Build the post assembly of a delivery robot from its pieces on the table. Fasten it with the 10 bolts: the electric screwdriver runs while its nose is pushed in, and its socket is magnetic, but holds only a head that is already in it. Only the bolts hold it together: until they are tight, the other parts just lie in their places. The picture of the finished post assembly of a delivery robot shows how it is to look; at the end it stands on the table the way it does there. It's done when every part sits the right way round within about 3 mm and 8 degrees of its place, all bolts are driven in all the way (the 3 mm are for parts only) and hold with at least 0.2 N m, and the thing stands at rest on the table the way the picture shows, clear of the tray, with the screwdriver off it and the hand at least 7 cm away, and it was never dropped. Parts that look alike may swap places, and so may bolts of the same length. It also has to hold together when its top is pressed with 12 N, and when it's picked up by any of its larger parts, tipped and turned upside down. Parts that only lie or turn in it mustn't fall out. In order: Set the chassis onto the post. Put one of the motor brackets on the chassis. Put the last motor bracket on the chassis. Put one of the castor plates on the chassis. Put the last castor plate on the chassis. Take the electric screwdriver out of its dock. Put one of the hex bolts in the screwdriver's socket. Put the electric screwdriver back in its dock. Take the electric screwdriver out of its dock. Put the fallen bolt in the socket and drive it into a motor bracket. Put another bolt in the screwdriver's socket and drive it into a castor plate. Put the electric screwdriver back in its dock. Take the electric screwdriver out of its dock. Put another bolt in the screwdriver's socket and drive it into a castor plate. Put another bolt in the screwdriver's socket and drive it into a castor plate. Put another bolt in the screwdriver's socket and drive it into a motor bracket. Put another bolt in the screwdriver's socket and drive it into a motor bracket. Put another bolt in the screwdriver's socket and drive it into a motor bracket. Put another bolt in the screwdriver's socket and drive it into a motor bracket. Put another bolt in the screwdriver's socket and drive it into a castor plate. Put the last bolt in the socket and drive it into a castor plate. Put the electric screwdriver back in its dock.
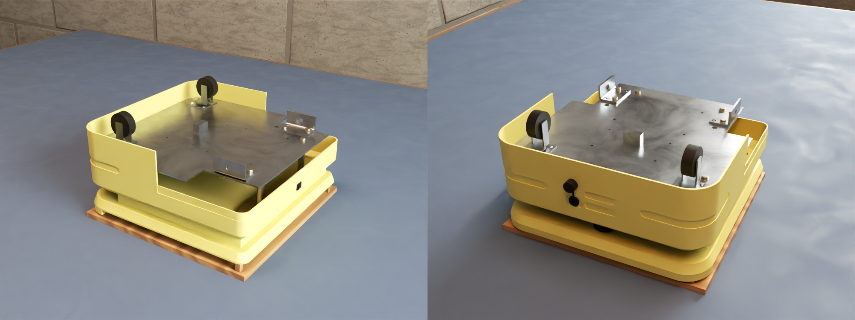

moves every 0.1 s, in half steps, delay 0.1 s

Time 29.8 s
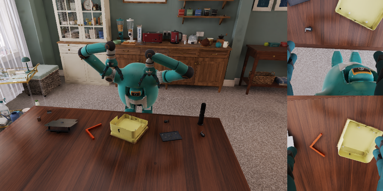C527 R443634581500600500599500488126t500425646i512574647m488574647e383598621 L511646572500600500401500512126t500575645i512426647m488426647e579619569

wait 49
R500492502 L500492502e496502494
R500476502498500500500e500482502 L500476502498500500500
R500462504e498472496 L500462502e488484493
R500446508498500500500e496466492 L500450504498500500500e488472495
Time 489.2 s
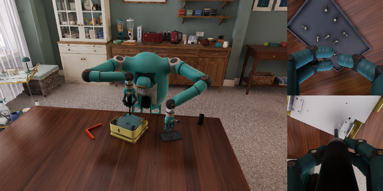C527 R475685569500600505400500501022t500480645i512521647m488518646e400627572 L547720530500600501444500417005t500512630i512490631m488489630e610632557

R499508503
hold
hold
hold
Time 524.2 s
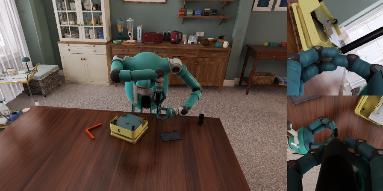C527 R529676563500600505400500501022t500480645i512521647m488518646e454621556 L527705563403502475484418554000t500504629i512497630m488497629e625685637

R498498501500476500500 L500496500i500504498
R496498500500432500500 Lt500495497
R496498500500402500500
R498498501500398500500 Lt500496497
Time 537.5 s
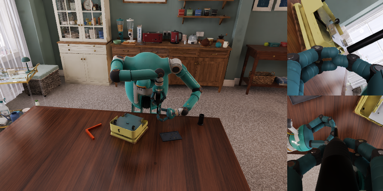C527 R529676564501600505400501502022t500480645i512521647m488517646e454621556 L527707562403503475483418555000t500504629i512497630m488497630e624686637

Lm500502499
L500500500t500498499
Lt500499499
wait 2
Lt500497498
Li500503498m500503498
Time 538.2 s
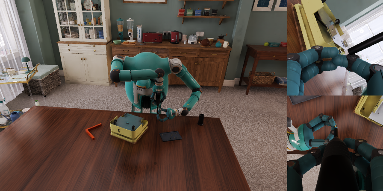C527 R529676564501600505400501502022t500480645i512521647m488517646e454621556 L527707561403503475483418555000t500504629i512497630m488497630e624687636

hold
hold
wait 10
L501498502
L500498504
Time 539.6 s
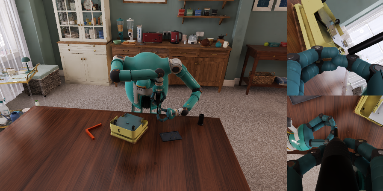C527 R529676564501600505400501502022t500480645i512521647m488517646e454621556 L527707562403503475483418555000t500504629i512497630m488497630e624686636

L499494507497500499500
L501492511
L502490508
hold
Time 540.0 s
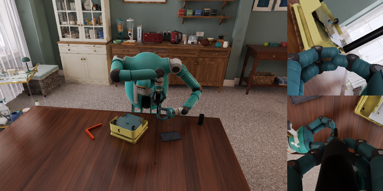C527 R529676564501600505400501502022t500480645i512521647m488517646e454621556 L527706563403503475483419556000t500504629i512497630m488497630e624686638

hold
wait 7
L500498500
L500496500
L500496500
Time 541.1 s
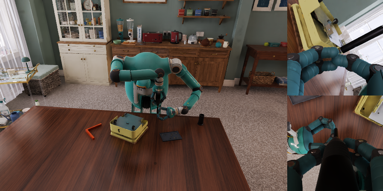C527 R529676564501600505400501502022t500480645i512521647m488517646e454621556 L527705563403503475483419556000t500504629i512497630m488497630e625685638

L500494500
R500498500500474500500
R497498499500430500500
R496498500500404500500 L501498502
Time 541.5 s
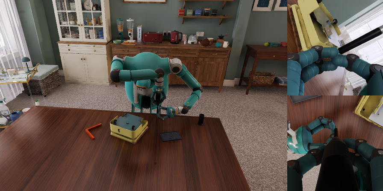C527 R529676564500600505400500494022t500480645i512521647m488517646e454621556 L527704563403503475483419556000t500503629i512497630m488497630e625685638

R496498500500398500500
R497498499500444500500 Lm500502499
R501498497500526500500m500479491
R502498499500584500500 L499500498
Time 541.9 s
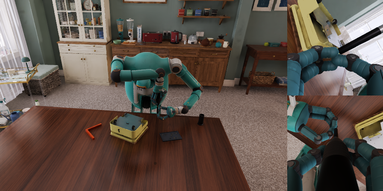C527 R528676564497600505422501437022t500480645i512521647m488517646e455621556 L527704563403503475483419556000t500503629i512497630m488497630e625685638

R502498499500604500500
R504498498500610500500 L500500500
R504498498500610500500
R502498499498608501500 L503498501
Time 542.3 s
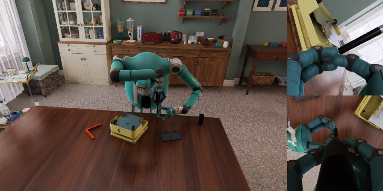C527 R529676563501600506400501504022t500480645i512521647m488517646e453621556 L527704563403503475483419556000t500503629i512497630m488497630e625685638

R501498497498604501500
R499498498500556500500 Lt500498499
R498500501500472500500 L500500500i500502499
R499500503498416501500
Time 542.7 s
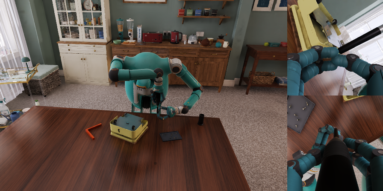C527 R529676563505600504424501565022t500480645i512521647m488517646e452620556 L527704563403503475483419556000t500503629i512497631m488497630e625685638

R499500503499396503500
R499500503501392502500 Lt500490494i500509495m500508496
R496500502500390500500
R496498500500390500500 Lt500502500i500500499m500499500
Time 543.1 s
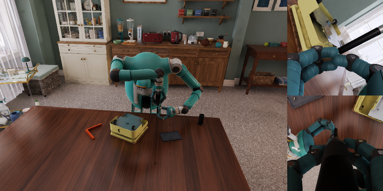C527 R529676563500600506401501488022t500480645i512521647m488517646e454621556 L527704563403503475483419556000t500502629i512497631m488498630e625685638

R496498500500396500500 Li500499500
R498500501500444500500 L501498502m500499500
R501500502498526501500 Lt500497498i500504498m500503498
R503500501498584501500 Lt500495496i500505496m500505497
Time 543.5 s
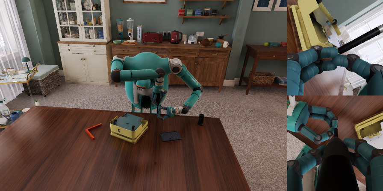C527 R528676563497600505422501437022t500480645i512521647m488517646e455621556 L527704563403503475483419556000t500504629i512496631m488496630e625685638

R504500498500606500500 Lt500495497i500505497
R504500498500586500500 Lt500497498i500504498m500502499
R502500499500540500500 Lm500502499
Lt500498499i500503498
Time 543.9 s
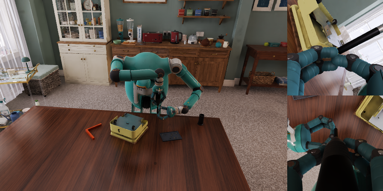C527 R529676563501600506400501497022t500480645i512521647m488517646e454620556 L527704563403503475483419556000t500503628i512496631m488497630e625685638

Lm500502499
hold
Lt500499499i500502499m500501499
L499500498t500500499
L499502498
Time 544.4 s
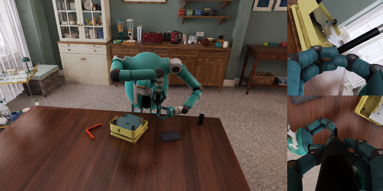C527 R529676563501600506400501501022t500480645i512521647m488517646e453620556 L528704563403503475483419556000t500503629i512496631m488497630e625685638

L500504500
L501510502t500499499
L501516502
L501518502
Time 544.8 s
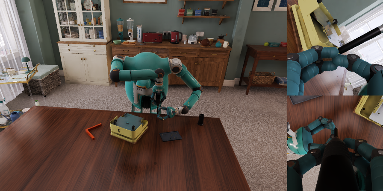C527 R529677563501600506400501501022t500480645i512521647m488517646e454621556 L527705563403503475483419556000t500504629i512496630m488497630e625685638

L500512500t500499500m500501500
hold
L500500500
Lm500501500
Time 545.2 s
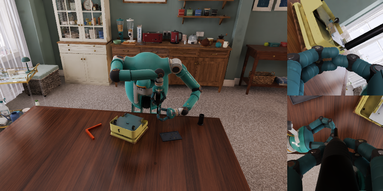C527 R529676563501600505400501501022t500480645i512521647m488517646e454620556 L528707563403503475483419556000t500504629i512497630m488497631e624686638

hold
hold
Li500499500m500500499
Lt500499500i500499500
Lt500499500i500500499
Li500501500m500501500
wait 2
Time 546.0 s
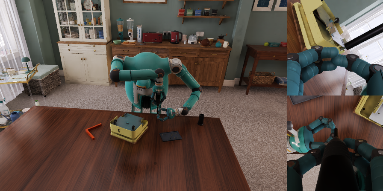C527 R529676563501600505400501501022t500480645i512521647m488517646e454620556 L528707563403503475483419556000t500504629i512497630m488496631e624686638

Lt500501500
Li500499500
Li500499500
Lt500499500i500500499
hold
R500496500 L505500502
R500490500 L515500504t500503500i500497501m500498500
R500478500 L522502509504504498500t500506500i500494501m500494500
R499462503 L524506517513512498500t500507501i500493501m500493500
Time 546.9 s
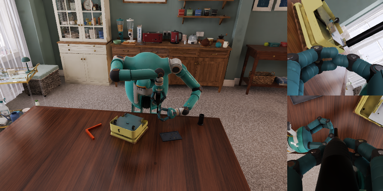C527 R529675563501600505400501501022t500480645i512521647m488517646e454620556 L530708564403504476483418555000t500505629i512495630m488496630e624686639

R494448496 L503506521524522495500
R485436483501502502500 L463504520536534491500t500503500
R469446464 L438502519544540485500
R449474445501500502500 L440502518545538478500
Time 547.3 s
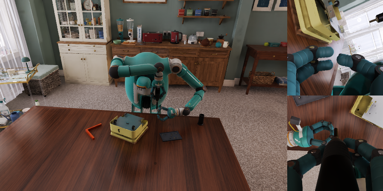C527 R527664561500600506400500502022t500480645i512521647m488517646e452614556 L526709569401511497489409539005t500511630i512490631m488490631e629681630

R434500434500500504500 L453500518542532468500
R432510429500500504500 L467498514541526460500
R435510430500500504500 L481498507538520455500
R432512429500500504500 L494496501535514448500
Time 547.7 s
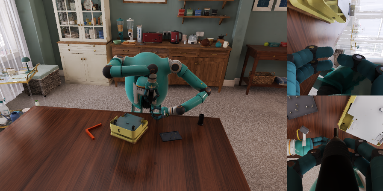C527 R512664546498600506400498502022t500480645i512521647m488517646e442614556 L517709573409532526471405513005t500512629i512489631m488489631e630673603

R432512429500500504500 L505496493530506443500
R430510430500500504500 L514496484525500441500
R433512435500500504500 L523496473520492441500
R442518441500500504500 L533494464515486439500
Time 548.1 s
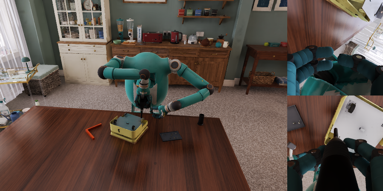C527 R497667531495600507400495502022t500480645i512521647m488517646e433616557 L519709571429560538434425496005t500512629i512489631m488489631e627659582

R458526456 L542496457509480440500
R480534477 L546498449503476443500
R494536492 L552506441498470445500
R500528500 L553518436492466448500
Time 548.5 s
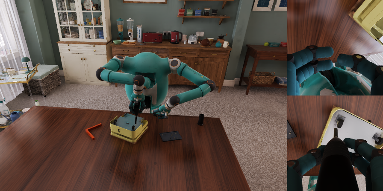C527 R489674523493600507400493502022t500480645i512521647m488517646e430620558 L531710559459586531409465476005t500512629i512489631m488489631e622644569

R501516502 L555526431490464452500e481470474
L554528429485462456500
L554530429483462461500
L553530430481462465500
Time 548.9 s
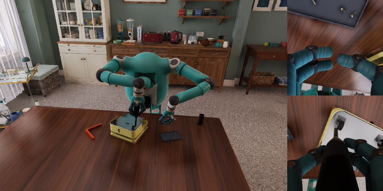C527 R489677523493600507400493502022t500480645i512521647m488517646e430621558 L542716545481597516411490455005t500512629i512489631m488489631e620639566

R500498500 L544524436481466469500
L532514456485476478500
L521508474489484487500
L508504489
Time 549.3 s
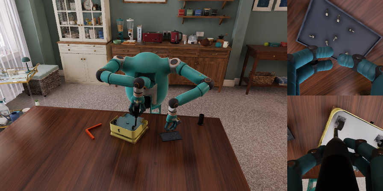C527 R489677523493600507400493502022t500480645i512521647m488517646e430621558 L551720532498600502422500437005t500512629i512489631m488489631e617639563

hold
hold
hold
Rm500480491
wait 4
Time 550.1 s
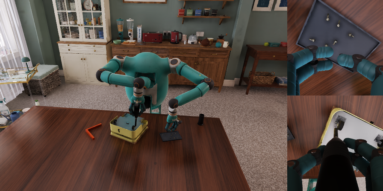C527 R489677523493600507400493502022t500480645i512521647m488517646e430621558 L552720532499600500423500436005t500512629i512489631m488489631e616639563

hold
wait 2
R500502500
R500508500
R501516502
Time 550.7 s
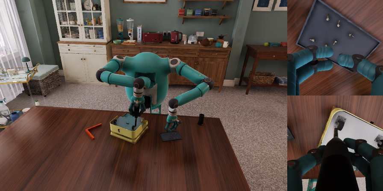C527 R489677523493600507400493502022t500480645i512521647m488517646e430621558 L552720532499600500423500436005t500512629i512489631m488489631e616639563

R501520502
R500516500
R502510499
R500504500
